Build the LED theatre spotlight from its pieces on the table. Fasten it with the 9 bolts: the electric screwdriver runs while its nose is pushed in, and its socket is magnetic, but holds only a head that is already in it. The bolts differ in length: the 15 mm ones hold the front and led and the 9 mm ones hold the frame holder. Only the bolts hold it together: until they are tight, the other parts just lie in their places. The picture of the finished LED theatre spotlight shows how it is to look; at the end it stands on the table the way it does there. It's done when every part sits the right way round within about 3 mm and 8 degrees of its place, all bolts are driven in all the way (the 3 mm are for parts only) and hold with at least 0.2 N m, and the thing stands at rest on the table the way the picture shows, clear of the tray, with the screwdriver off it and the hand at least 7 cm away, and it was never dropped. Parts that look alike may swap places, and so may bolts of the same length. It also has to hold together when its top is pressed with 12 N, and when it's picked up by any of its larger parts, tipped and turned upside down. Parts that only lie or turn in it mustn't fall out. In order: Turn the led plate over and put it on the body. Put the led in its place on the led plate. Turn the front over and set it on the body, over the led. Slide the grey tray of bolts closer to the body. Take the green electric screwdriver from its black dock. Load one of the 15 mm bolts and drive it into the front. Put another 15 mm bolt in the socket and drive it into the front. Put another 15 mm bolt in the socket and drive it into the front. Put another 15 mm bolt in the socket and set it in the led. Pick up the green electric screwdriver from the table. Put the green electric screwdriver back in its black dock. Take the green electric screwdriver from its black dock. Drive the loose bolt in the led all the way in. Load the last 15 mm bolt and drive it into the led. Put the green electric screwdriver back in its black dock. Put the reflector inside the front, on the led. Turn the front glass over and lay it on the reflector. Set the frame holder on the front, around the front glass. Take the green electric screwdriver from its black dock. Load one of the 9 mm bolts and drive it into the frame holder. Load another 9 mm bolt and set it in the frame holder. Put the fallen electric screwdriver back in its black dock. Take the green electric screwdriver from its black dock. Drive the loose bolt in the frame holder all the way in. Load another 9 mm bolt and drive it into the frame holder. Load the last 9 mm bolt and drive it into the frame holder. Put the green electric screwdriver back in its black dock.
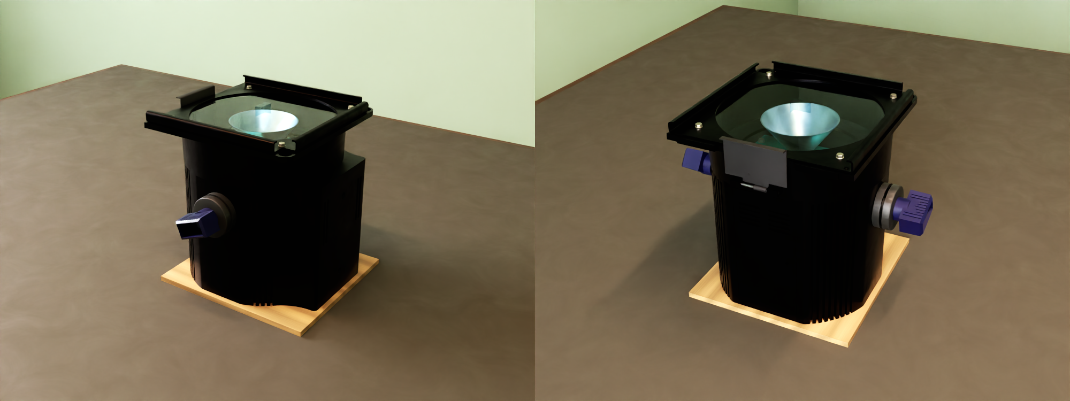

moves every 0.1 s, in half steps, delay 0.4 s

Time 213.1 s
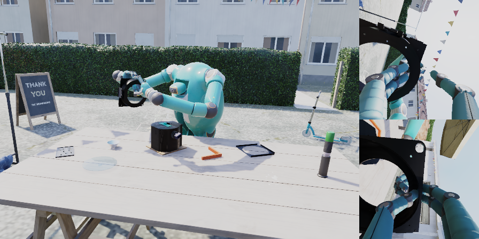C515 R429541651564502423517402512000t500491643i512509645m488507645e414569761 L434544633436473572502406467044t500532645i512470647m488470647e543576598

hold
hold
hold
hold
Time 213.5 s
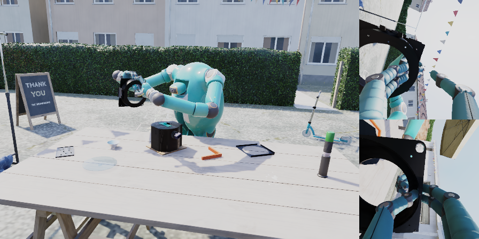C515 R428541651564502423517402512000t500491643i512509645m488507645e414569761 L435545631436473572502406467044t500531645i512470647m488470647e545576597

hold
hold
hold
Rm500491496
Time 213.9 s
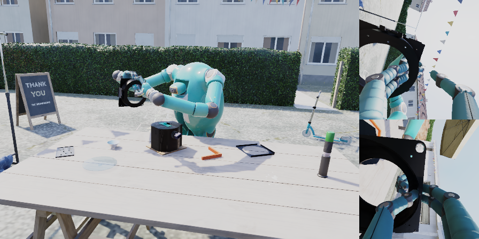C515 R429541651564502423517402512000t500491643i512509645m488507645e414569761 L435544631436473572502406467044t500531645i512470647m488470647e545576597

hold
hold
hold
hold
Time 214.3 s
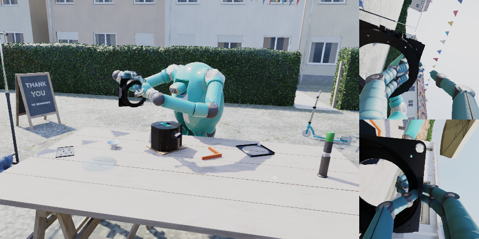C515 R429541651564502423517402512000t500491643i512509645m488507645e414569761 L435544631436473572502406467044t500531645i512470647m488470647e545576597

hold
hold
hold
hold
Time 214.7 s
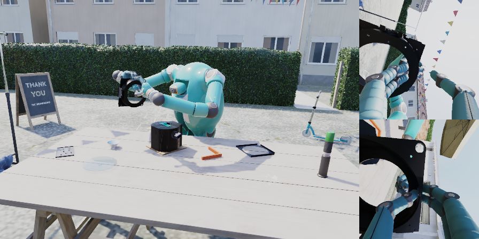C515 R429541651564502423517402512000t500491643i512509645m488507645e414569761 L435544631436473572502406467044t500531645i512470647m488470647e545576597

hold
hold
hold
hold
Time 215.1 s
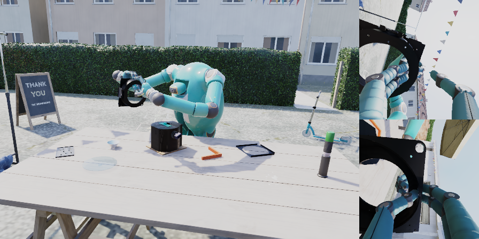C515 R429541651564502423517402512000t500491643i512509645m488507645e414569761 L435544631436473572502406467044t500531645i512470647m488470647e545576597

hold
hold
Ri500485493
hold
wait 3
